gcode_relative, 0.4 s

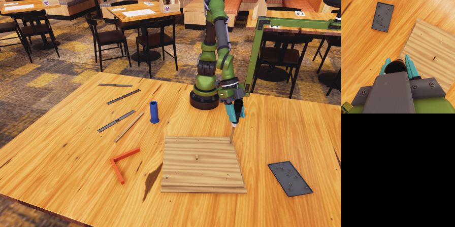R 323 184 174, 28 36 -89, 79 -61 0, 39. Camera 1059 164 720, -75 -26 -60, -31 95 -2

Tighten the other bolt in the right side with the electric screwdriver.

G91 G1 X-0.4 Y-0.1 Z-4.6 A0.0 B0.0 C0.0 S28.8
